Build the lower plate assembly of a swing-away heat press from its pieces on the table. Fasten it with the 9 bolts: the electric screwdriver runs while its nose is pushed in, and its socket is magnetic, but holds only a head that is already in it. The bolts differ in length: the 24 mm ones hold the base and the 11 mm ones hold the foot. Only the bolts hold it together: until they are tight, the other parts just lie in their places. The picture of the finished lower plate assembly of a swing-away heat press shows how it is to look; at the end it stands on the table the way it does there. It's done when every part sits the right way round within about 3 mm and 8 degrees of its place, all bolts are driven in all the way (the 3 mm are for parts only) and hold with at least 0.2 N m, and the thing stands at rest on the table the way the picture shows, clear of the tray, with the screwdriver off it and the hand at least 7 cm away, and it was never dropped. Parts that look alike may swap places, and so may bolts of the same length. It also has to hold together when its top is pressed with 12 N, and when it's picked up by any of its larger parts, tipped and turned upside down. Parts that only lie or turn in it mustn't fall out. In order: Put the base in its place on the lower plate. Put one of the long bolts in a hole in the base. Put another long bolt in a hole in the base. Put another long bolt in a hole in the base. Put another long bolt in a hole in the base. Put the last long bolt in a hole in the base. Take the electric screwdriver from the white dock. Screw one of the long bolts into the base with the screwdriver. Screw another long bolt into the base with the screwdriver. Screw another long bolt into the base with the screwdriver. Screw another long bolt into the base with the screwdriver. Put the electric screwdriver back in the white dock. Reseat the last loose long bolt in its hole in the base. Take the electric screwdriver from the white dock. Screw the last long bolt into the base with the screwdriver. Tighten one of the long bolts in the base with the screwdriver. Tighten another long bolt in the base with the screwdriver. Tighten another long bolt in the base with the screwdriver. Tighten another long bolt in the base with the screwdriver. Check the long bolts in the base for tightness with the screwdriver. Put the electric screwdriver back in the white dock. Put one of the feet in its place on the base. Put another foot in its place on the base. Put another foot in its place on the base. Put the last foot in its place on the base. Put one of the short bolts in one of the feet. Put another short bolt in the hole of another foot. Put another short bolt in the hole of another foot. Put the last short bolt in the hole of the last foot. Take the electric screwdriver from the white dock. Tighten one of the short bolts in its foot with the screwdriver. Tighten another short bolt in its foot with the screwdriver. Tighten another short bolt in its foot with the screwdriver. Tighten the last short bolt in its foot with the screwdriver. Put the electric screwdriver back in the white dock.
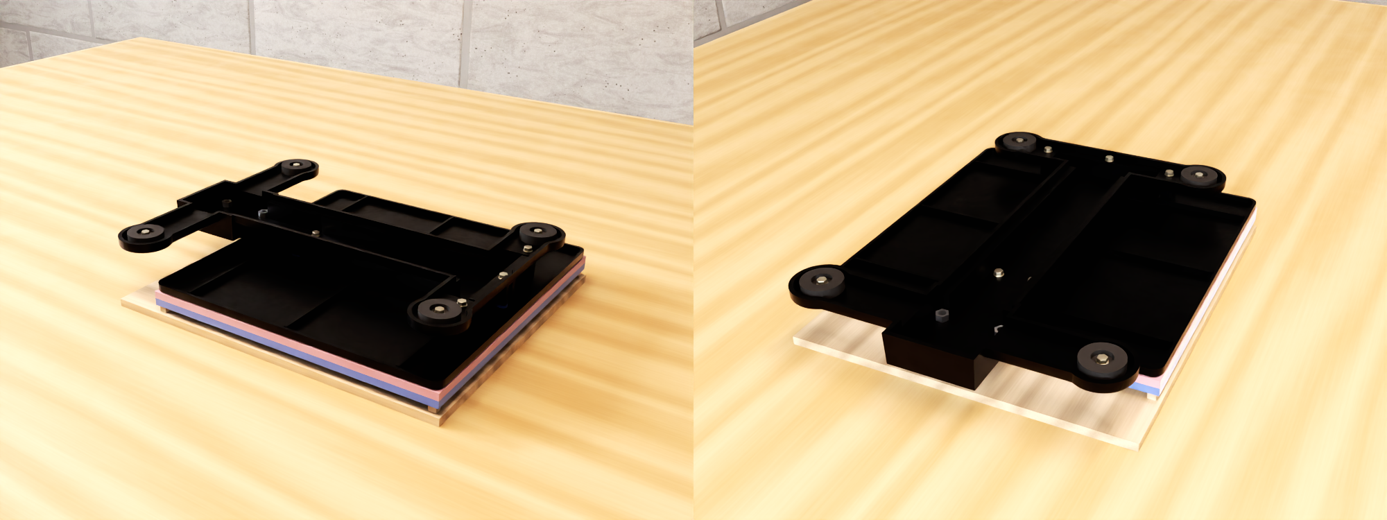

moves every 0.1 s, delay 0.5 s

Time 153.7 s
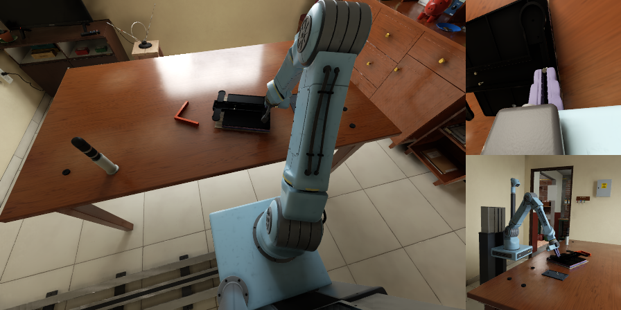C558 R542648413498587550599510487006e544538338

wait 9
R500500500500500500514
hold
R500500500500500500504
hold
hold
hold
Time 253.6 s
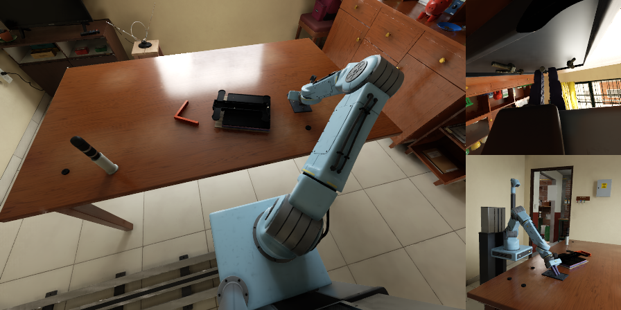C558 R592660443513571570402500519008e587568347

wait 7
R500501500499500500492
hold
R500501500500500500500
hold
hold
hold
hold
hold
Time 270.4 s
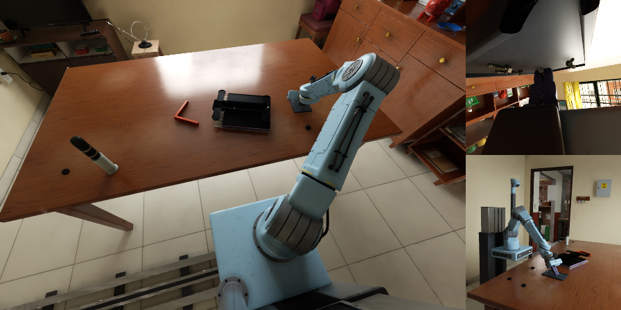C558 R592660443517571569403500524002e584567348

hold
hold
hold
hold
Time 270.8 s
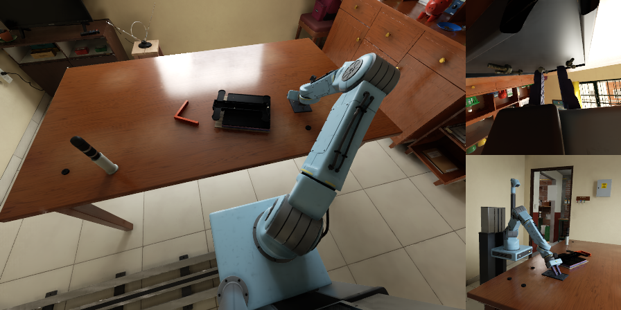C558 R592660443517571569403500524011e584567348

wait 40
R500497500
R500493500
R500484500
R500477500
R500471500
R500471500
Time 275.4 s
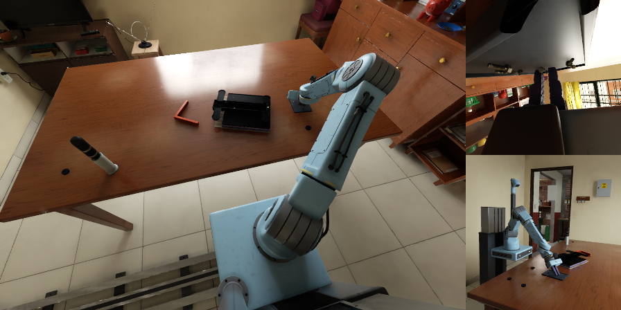C558 R592659443517571569403500524008e584567348

R500477500
R500486500
R500494500
R500497500
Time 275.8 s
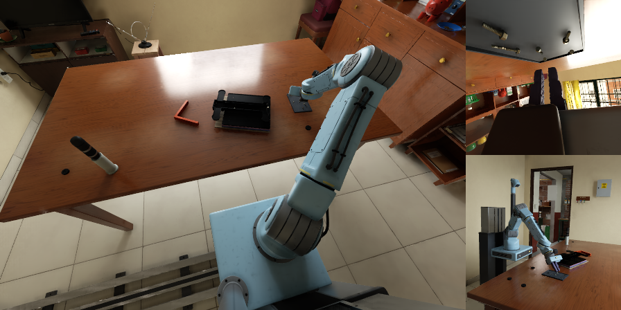C558 R592650443516571569403500524008e579560347

hold
hold
hold
hold
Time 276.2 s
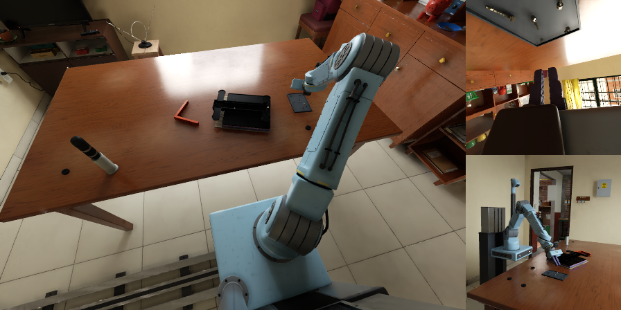C558 R592643443516571569403500524008e573555346

hold
B500503500
B500513500
B500529500
B500542500
B500547500
B500543500
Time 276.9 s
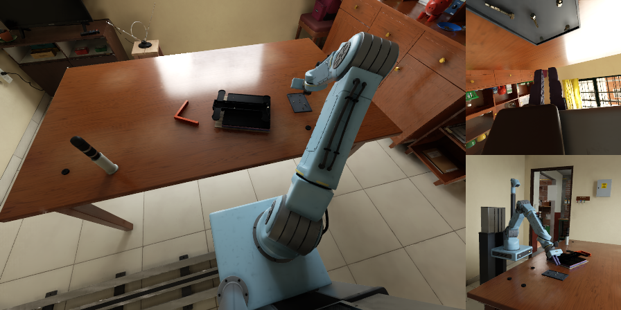C558 R592643443516571569403500524008e572554346

B500531500
B500514500
hold
hold
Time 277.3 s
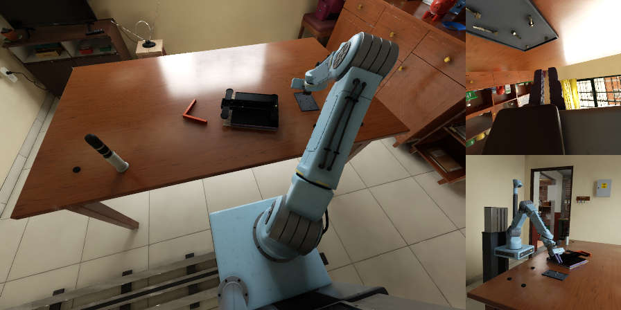C558 R592643443517571569403500524008e575554346

hold
hold
hold
hold
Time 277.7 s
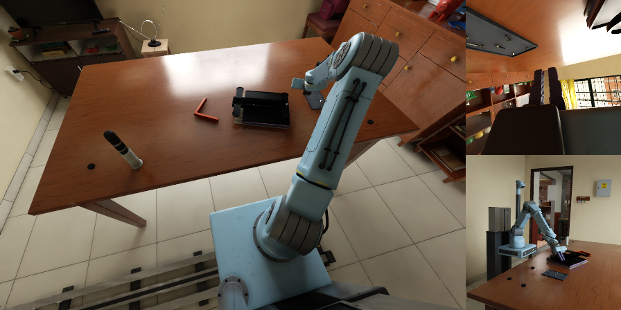C558 R592643442517571569403500524008e572554346

hold
hold
hold
hold
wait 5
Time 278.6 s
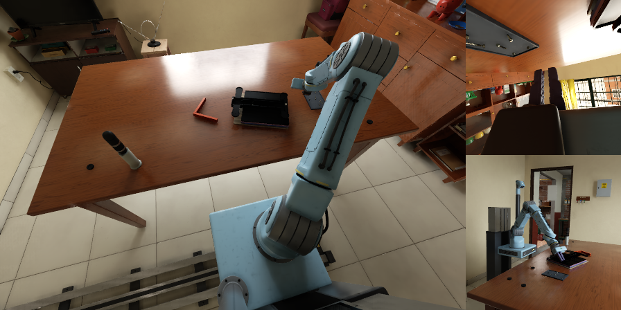C558 R592643443517571569403500524008e572554346

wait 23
R503501499
R508503497502500500500
R516507493504500499503
R526509490505500498500
R530510489506500498500
R534512487508500499500
R535513486508500499500e558535470
R524513491506500499500
R509512497e522521490
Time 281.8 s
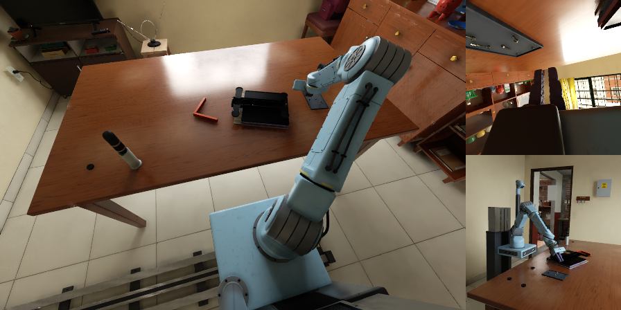C558 R599646440518567572403500524011e587559341

R501508500
R502504499e506507497
hold
hold
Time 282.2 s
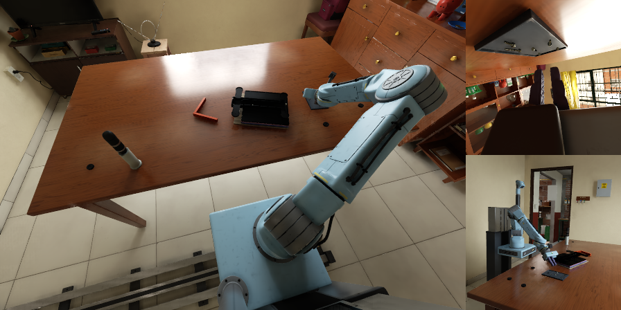C557 R611650435519560578403500524011e608571330

hold
hold
hold
hold
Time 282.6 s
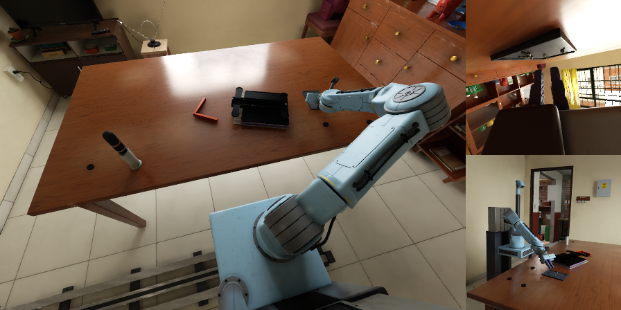C558 R612653434519559578403500524011e611575329

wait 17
R501502503500499500500
R503505508
R504509513500498500500
R504510516500497500500e502518509
R505509515
R503507512
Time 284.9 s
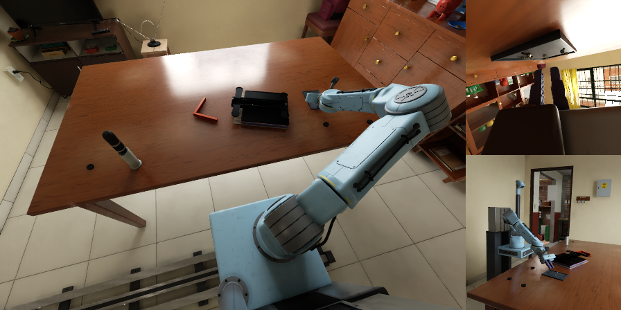C557 R612653435519559578403500523011e611575329

R501505508
R502505506
R501504503
R500503501
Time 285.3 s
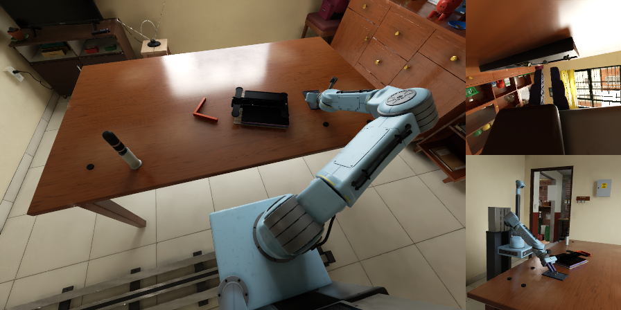C558 R614658441516559579402500521011e611581333

hold
hold
hold
hold
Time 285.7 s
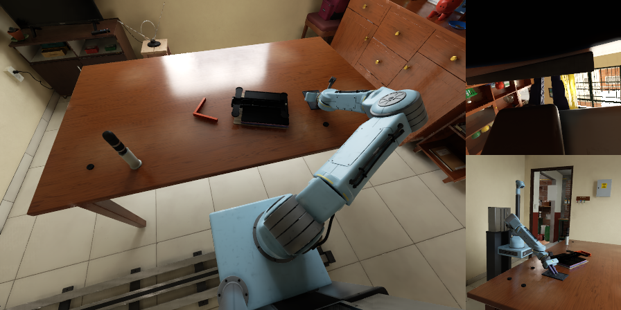C558 R615660444516559579402500521011e610584336

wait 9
R500501500500500500489
hold
hold
hold
hold
hold
hold
hold
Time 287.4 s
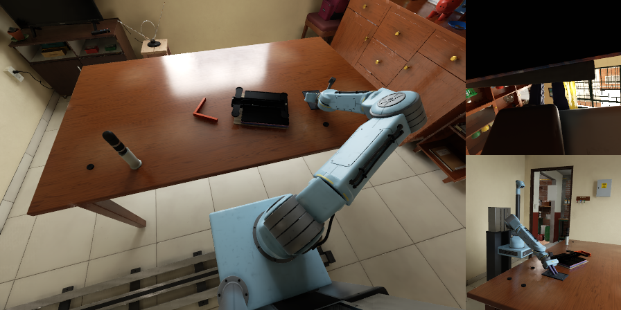C558 R615660444516559579402500521011e610584335

hold
hold
hold
hold
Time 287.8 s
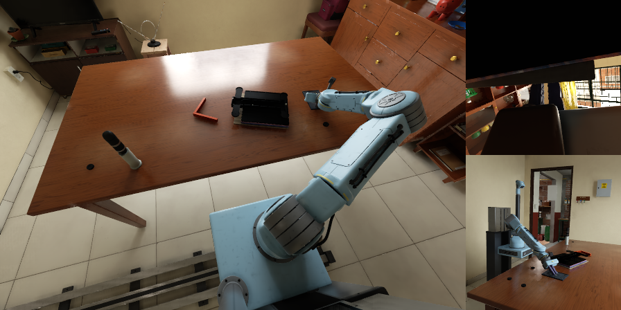C558 R615660444516559579402500521006e610584335

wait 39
R500498500
R500492500
R498484498499503500500
R496480496497509500500
R492482493495518501500e471467511
R488489489494527503500
R486494486493531504500
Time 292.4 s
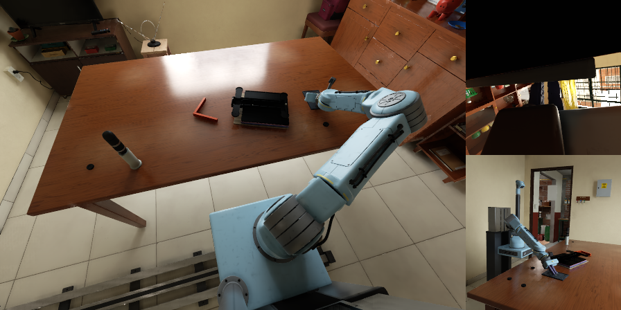C558 R615657444517559579402500521006e610583335

R484495486493532504500
R484495486493532505500
R483496485493533506500e471496516
R482496485494533507500
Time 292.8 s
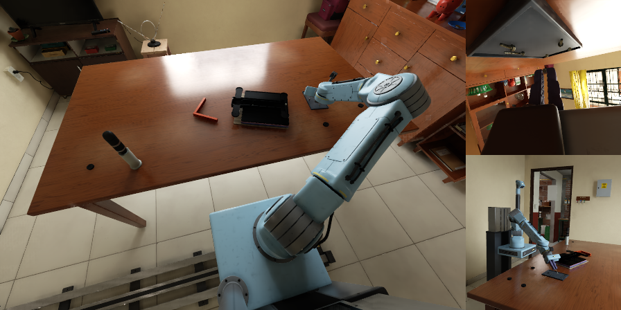C557 R612652441533564569410499544006e599571339

R481495485495532508500
R481494486496532508500
R480495485497533508500e484505512
R480496486498532508500
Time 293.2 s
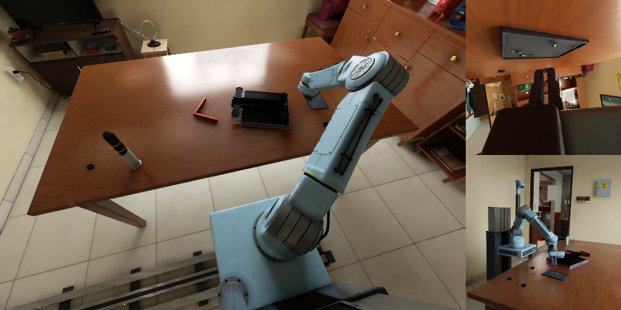C558 R605649435555573541440499580006e584565347

R480496486500532508500
R479496486501533508500
R479495486501532509500
R480495487502532509500e500504502
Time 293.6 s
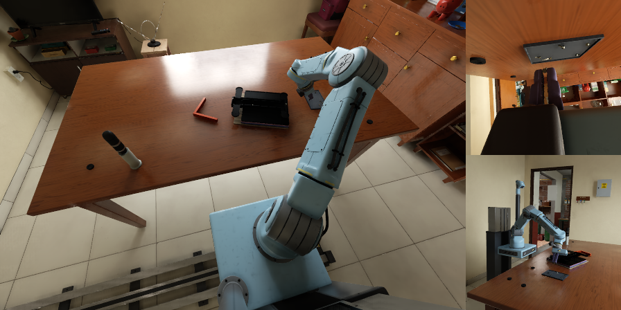C558 R597647428558581510484499599006e576566352

R479495488503532508500
R479495489504532507500
R479494489505531506500
R479494488506532506500e509494492
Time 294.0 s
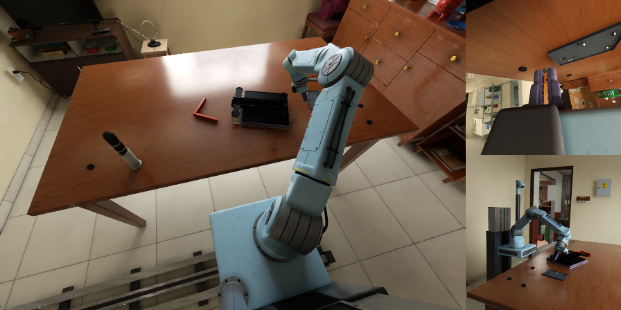C558 R588645422546588486531499595006e572567355

R479495489506532506500
R480495490507531505500
R480494490508531503500
R480494490508532502500
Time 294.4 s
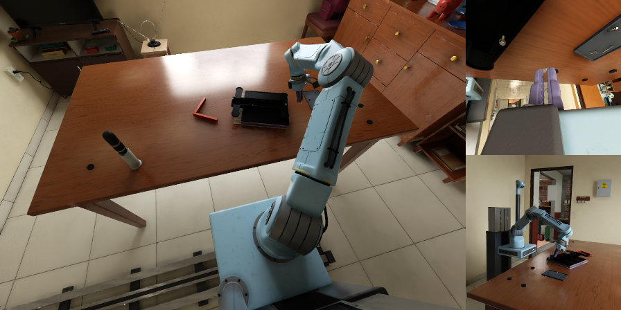C558 R578642417524594474575499566006e572566354

R480494491508532502500e508485485
R484495493507526501500
R490496495504518500500
R494498498502510500500
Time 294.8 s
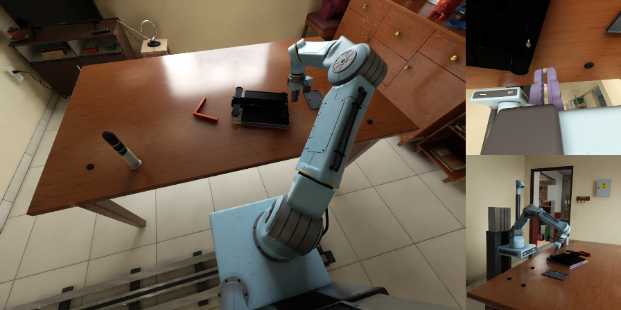C558 R569640412506597478597499524006e576561349

R498499499501504500500
hold
R500501500500501500500
hold
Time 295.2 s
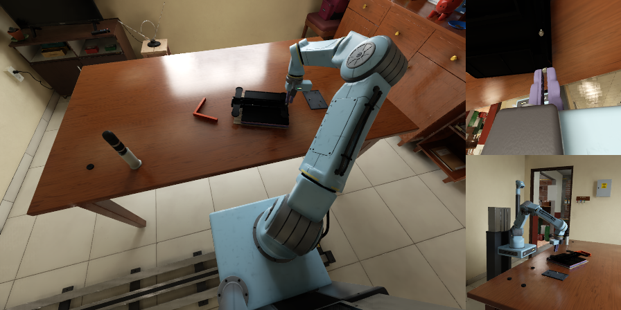C558 R563638409499599485600499492006e578555343

hold
hold
hold
hold
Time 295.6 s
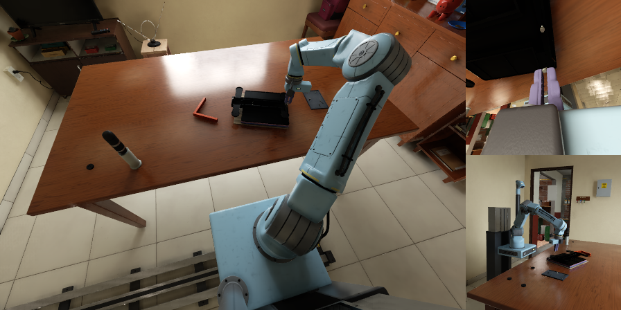C558 R563638409499599486599499487006e578555343

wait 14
R500500500501500500500
R500502499506500500500
R500503498512500499500
R500505497520500498500e519487476
R500506496526501498500e528489470
R501506496527501499500e526492471
R499504497524500499500e514490477
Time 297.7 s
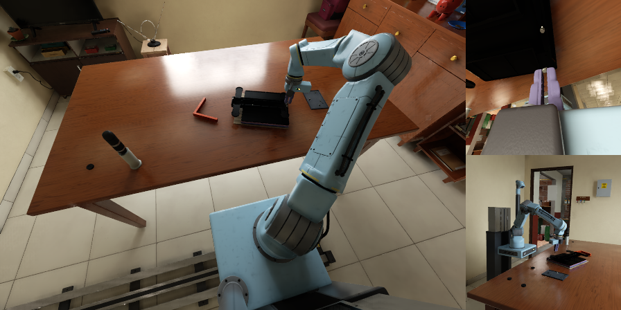C558 R563638409499600492599500487006e579554342

R499504497521500499500
R500505496517500500500
R500506497513500500500
R500507498510500500500
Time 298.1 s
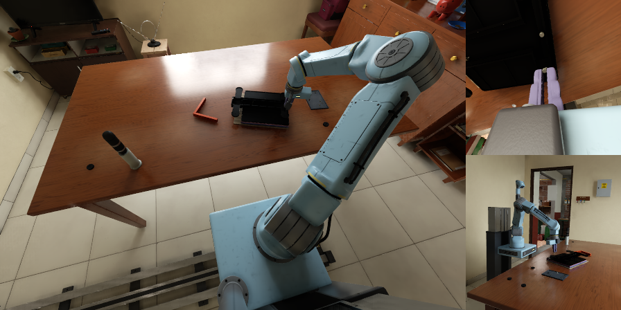C557 R563641408502597523599501486006e587549331

R499506498
R500504499502501500500e495499502
R501503500
hold
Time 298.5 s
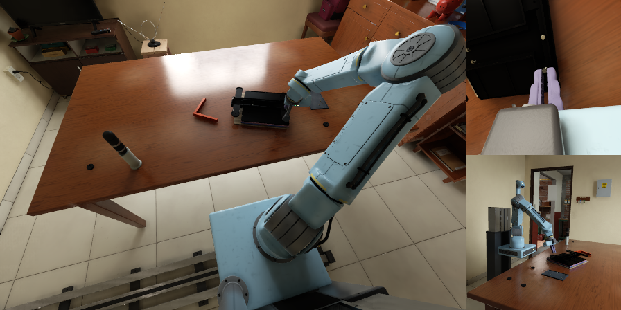C558 R563643407503588547599503487006e585544326

hold
hold
hold
hold
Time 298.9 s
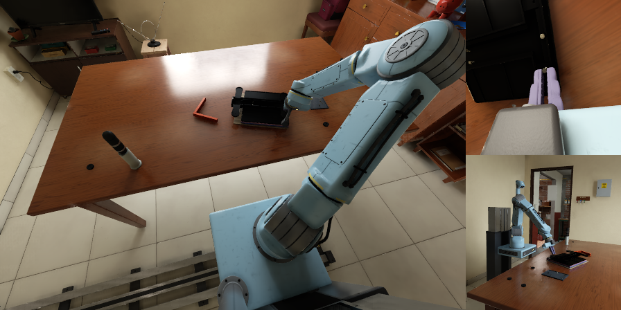C558 R563645406504585552599504487006e583543327

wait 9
R499500500
R499500500501500501500
hold
hold
R499500500
hold
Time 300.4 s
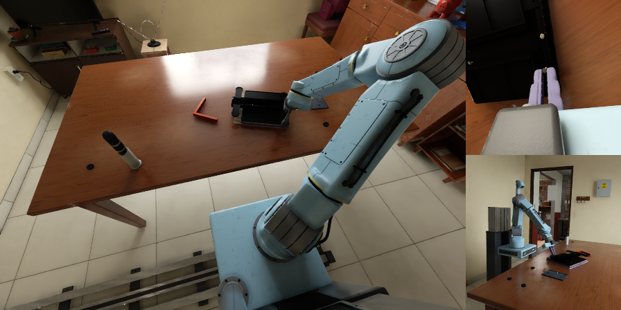C558 R563645406504586552599504487006e583543327

hold
hold
hold
hold
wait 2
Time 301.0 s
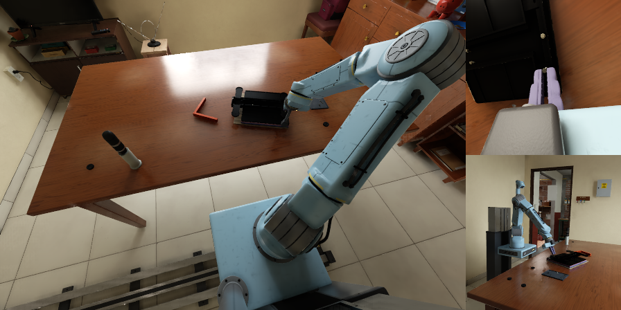C558 R563645406503585552599505487006e584543327

hold
hold
R500502500
R500504500
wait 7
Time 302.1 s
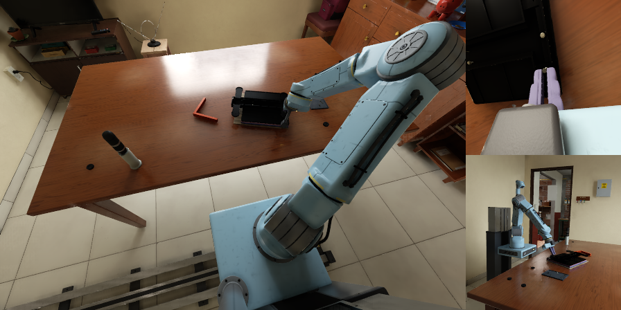C558 R563646406503585552599505487006e584544327

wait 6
R500501500
R500503500e498503498
R500505500
hold
R500501500
hold
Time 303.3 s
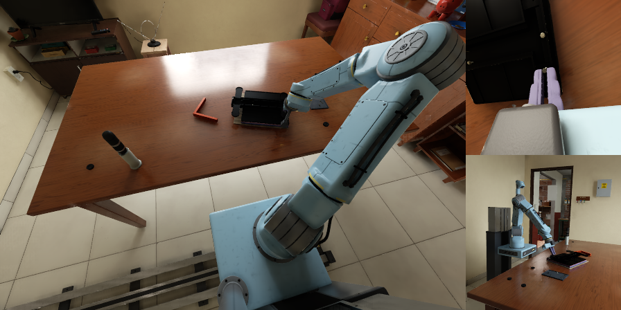C558 R563646406503585552599505487006e584544327

hold
hold
hold
hold
